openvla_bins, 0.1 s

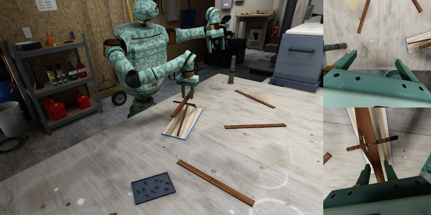R 146 -64 1071, 6 88 48, -89 -16 42, 38. L 358 -378 1236, 19 94 29, -83 31 -47, 110. Base. Camera 601, -6 -87 -48

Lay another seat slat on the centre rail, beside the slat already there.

128 128 128 128 128 128 77 128 128 128 128 128 128 255 128 128 128
